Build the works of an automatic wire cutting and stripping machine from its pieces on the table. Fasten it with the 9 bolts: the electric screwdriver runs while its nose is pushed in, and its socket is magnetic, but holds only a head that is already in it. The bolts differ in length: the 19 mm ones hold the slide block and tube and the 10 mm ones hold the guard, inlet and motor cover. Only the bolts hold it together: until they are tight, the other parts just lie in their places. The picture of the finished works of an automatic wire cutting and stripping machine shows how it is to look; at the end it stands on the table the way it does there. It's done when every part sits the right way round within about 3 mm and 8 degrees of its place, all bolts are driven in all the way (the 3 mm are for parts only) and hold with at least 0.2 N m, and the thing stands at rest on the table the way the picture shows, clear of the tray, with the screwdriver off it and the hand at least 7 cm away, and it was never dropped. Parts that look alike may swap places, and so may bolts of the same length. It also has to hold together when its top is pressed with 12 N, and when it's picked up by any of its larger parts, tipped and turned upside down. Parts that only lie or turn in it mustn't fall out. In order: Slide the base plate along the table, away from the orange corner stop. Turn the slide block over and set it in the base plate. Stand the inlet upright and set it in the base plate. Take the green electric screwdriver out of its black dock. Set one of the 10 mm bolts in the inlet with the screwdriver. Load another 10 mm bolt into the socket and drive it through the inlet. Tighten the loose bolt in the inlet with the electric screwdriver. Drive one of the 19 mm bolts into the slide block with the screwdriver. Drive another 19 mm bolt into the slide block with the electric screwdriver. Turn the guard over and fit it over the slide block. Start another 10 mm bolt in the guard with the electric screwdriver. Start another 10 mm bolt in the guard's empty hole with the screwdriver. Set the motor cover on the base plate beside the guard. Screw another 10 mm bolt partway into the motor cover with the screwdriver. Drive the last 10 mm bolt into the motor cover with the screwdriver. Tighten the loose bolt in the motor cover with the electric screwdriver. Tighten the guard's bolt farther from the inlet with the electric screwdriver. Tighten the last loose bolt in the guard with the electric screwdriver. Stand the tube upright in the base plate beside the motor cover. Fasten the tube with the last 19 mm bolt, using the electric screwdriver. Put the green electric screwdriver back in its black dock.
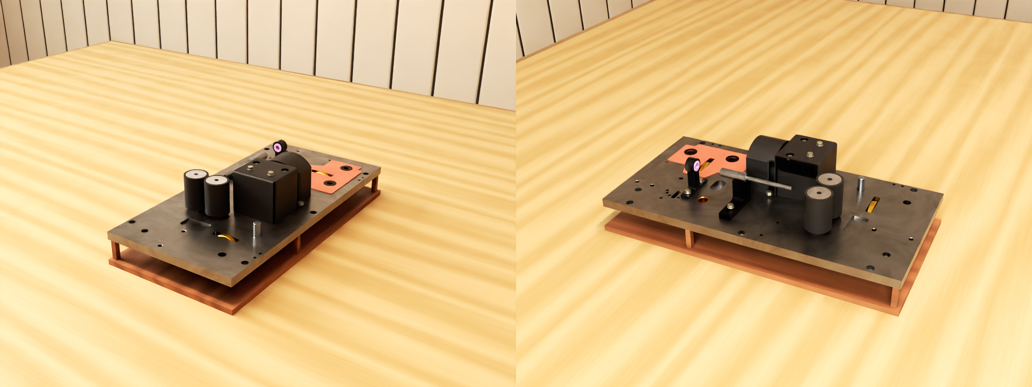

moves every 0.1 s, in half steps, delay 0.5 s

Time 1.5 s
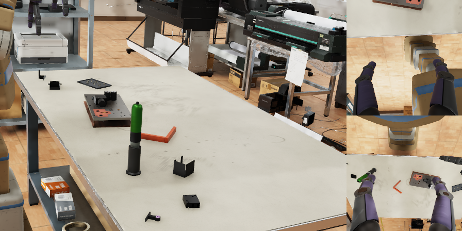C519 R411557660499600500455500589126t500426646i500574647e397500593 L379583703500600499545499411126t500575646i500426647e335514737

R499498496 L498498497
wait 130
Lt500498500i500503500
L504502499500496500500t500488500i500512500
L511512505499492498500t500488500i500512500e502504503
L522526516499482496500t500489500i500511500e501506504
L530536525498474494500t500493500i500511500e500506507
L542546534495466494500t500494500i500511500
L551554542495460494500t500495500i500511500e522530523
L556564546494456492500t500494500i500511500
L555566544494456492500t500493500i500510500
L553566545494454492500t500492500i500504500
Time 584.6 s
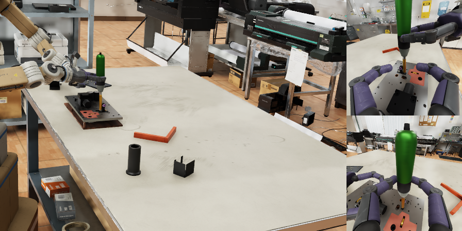C519 R438628717568519571572498431027t500478645i500521646e343621637 L428640729571517432430500428048t500532630i500468630e351619826

R497498500
hold
hold
R498500501
R498496501
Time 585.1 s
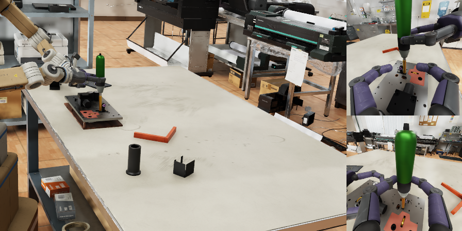C519 R437629718568519571572498431027t500478645i500521646e343621637 L428640729571517432430500428048t500532630i500468630e351619826

hold
hold
hold
hold
hold
hold
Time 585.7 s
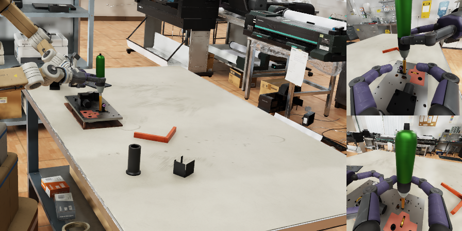C519 R437629718568519571572498431027t500478645i500521646e343621636 L428640729571517432430500428048t500532630i500468630e351619825

hold
Ri500460478
L500496497
R497498502 L511496487
R498500501 L523492473
L533488464
L537486458
L533486461
L526488468t500496500i500505500
R497500502 L519490481
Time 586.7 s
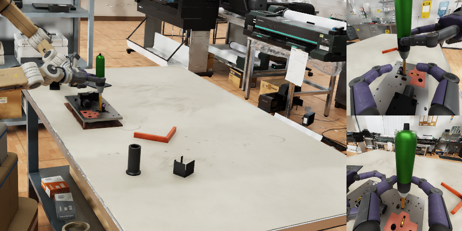C519 R437629718568519571572498431027t500478645i500521646e343621636 L430640727571517431430500428048t500532630i500468630e351619824

R497502502 L510494493i500505500
R497504502 L503498500t500494500i500505500
R497508502 L500502503i500505500
R497508502 L500504503i500505500
R497510502 L498506501t500497500i500499500
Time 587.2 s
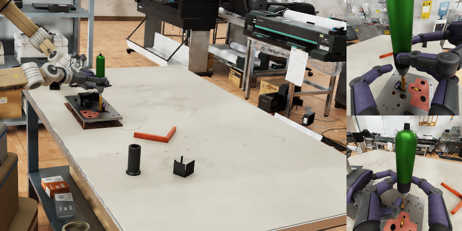C519 R438629717568519571572498431027t500478645i500521646e343621636 L439638717571517431430500428044t500531630i500470630e356616812

Li500499500
R497508502 L497500502t500497500
Lt500497500
Lt500499500
R497508502 L500498503t500497497i500508497
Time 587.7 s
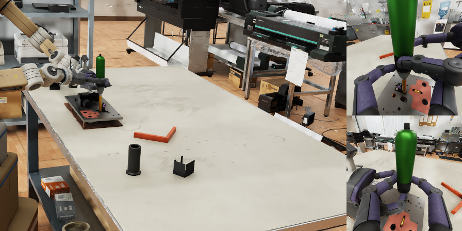C519 R437630717568518571572498431027t500478645i500521646e343621637 L440639717571517432430500428031t500524630i500476631e357615809

Lt500491494i500518492
Lt500485490i500526485
R497508500 L498498501i500524486
Lt500484492i500524487
hold
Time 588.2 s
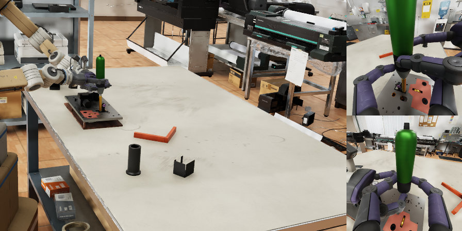C519 R437630718568518571572498431027t500478645i500521646e343622637 L440639717571517432430500428030t500522631i500475631e356615809

hold
hold
hold
R497508500
L498498504
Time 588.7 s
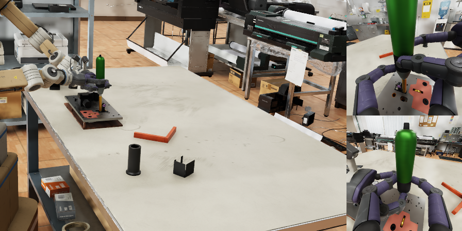C519 R437630718568518571572498431027t500478645i500521646e343622637 L440640717571517432430500428025t500520629i500479629e356615809

Lt500484491
hold
hold
hold
hold
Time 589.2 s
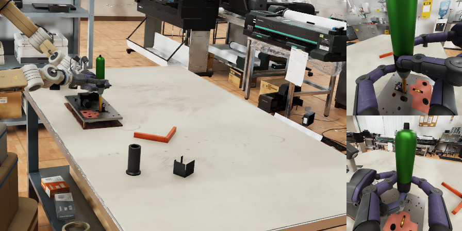C519 R437630718568518571572498431027t500478645i500521646e343622637 L440640717571517432430500428025t500520629i500479629e356615809

Rt500528487
hold
hold
hold
hold
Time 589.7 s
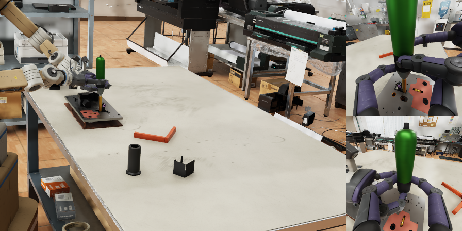C519 R437631718568518571572498431027t500478645i500521646e343622637 L440640717571517432430500428025t500520629i500479629e356616809

Rt500527488i500459477
hold
hold
hold
R498504501 L497494502
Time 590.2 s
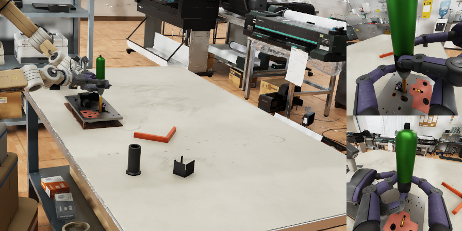C519 R437631718568518571573498431027t500479645i500522647e343622637 L440640717571517432431500428025t500521630i500479629e356616809

R498498501 L498488501
R497496500
Rt500526488 L497490502
R497504502 L497494502t500483490
R498506501 L497498502
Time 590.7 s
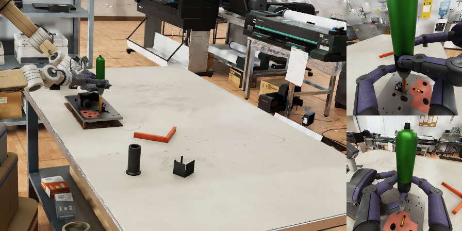C519 R437631718568518571572498431027t500479645i500522646e343622637 L440640717571517432430500428025t500521630i500479629e356616809

R498508501 L497500502
R497510500 L497500502
R496510501 L497500502
Li500523488
R498510501t500526489i500459476 L496498501t500483489
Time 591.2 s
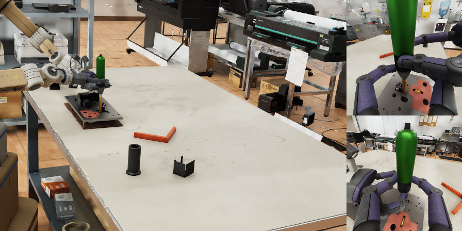C519 R438630718568518571572498431027t500479645i500522646e343621637 L440639717571518432431500428025t500520630i500479629e356615809

L497498502
L497500502
R497508502t500527488
hold
Ri500460478 Li500524487
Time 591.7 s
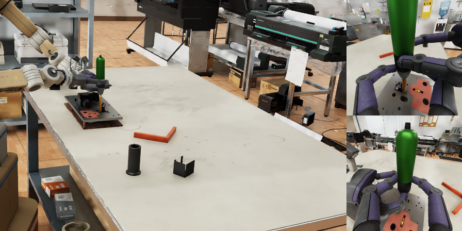C519 R437631718568518571572498431027t500479645i500522646e343622637 L440640717571517432431500428025t500520630i500479629e356616808

hold
hold
hold
hold
hold
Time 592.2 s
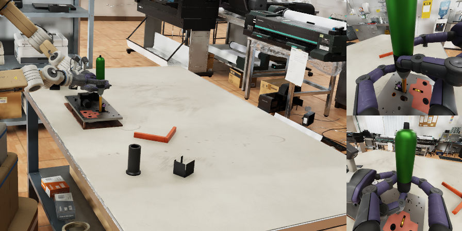C519 R437631718568518571572498431027t500478645i500521646e343622637 L440640717571517432430500428025t500520629i500478629e356616808

hold
hold
hold
hold
Lt500487493i500520491
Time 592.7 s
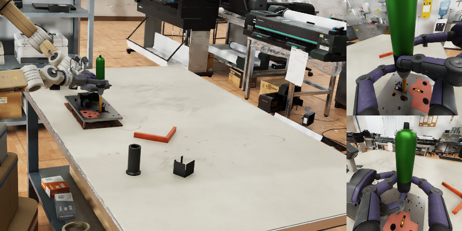C519 R437631718568518571572498431027t500478645i500521646e343622637 L440640717571517432430500428025t500520629i500478629e356616808

R497506502 L497496502t500495497i500509497
R497504502 L497494502t500501500i500500501
R497500502 L495492504t500503500i500498500e505494506
R498496501 L492490506t500505501i500496500
R497490500 L483488515t500511501i500491500
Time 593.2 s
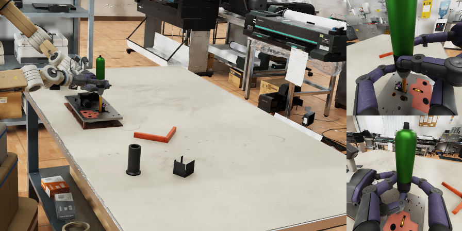C519 R437631718568518571572498431027t500478645i500521646e343622637 L440640717571517432430500428025t500520629i500478629e356616808

R497486500 L475488523t500510501i500490500
R497482502 L465490533t500506501i500494500
R497476502 L460492539t500501500i500498500
R498474501 L461494541t500500499i500501500
R497484500 L466496535
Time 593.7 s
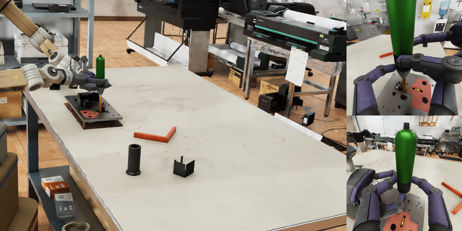C519 R438630718568518571572498431027t500478645i500521646e343622637 L439639717571517432430500428033t500524630i500475630e357615810

L474498526t500500499
L480498517e495498521
L487496509
hold
hold
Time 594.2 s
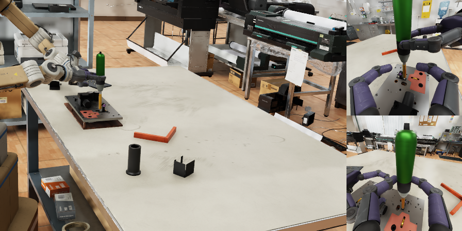C519 R437627718568519571572498431027t500478645i500521646e344621636 L430638726571518432431500428048t500532630i500468630e353618822

hold
hold
L498498501
hold
hold
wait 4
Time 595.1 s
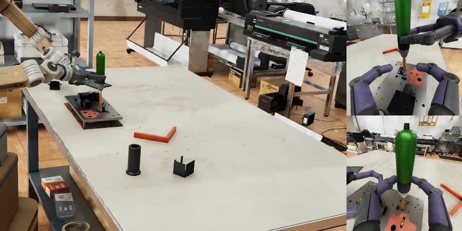C519 R437626717568519571572498431027t500478645i500521646e344620636 L427638729571517432430500428047t500532630i500468630e351618827

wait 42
R497490502
R497484502
R501472502 L500498503
R506460505498500501500 L505498504
R516456508498500504500 L513500508
R525466514498500507500 L520502510
R530484518499500508500 L523504511
R530502518498498507500 L521506509
R522512513498500504500 L515504507
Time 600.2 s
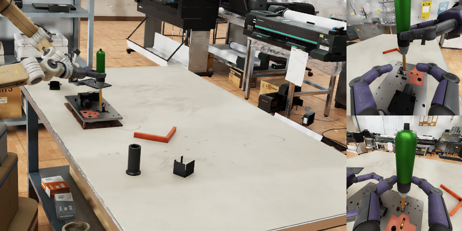C519 R438623718568519571572498431027t500478645i500521646e344620636 L428638729571517432430500428047t500532630i500468630e351618827

R512514506500500503500 L505502504
R504508502
hold
hold
hold
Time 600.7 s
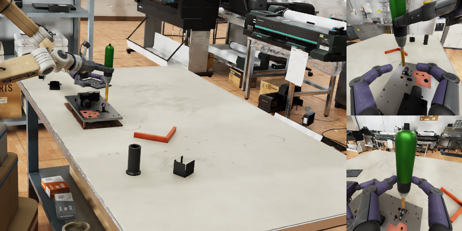C519 R445620721566524571573501431027t500478645i500521646e353615640 L433640731571517431430500428047t500532630i500468630e352617826

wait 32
Rt500528487
hold
hold
hold
R497498502
R497500502
R496504501
R496510498
R496516498
R494518499
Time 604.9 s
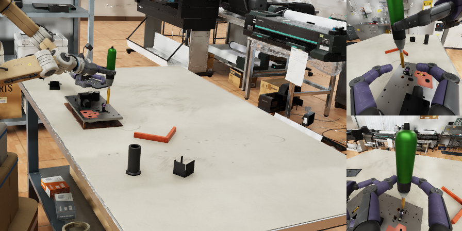C519 R446622722566525571573502431027t500478645i500521646e354615642 L434640731571517432430500428047t500532630i500468630e352617825

R496514501
R497508500
R497502500
hold
hold
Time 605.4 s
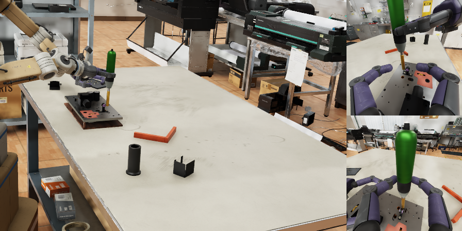C519 R446625721566525571573502431027t500478645i500521646e353616642 L434640731571517432430500428047t500532630i500468630e352617825

hold
hold
hold
hold
hold
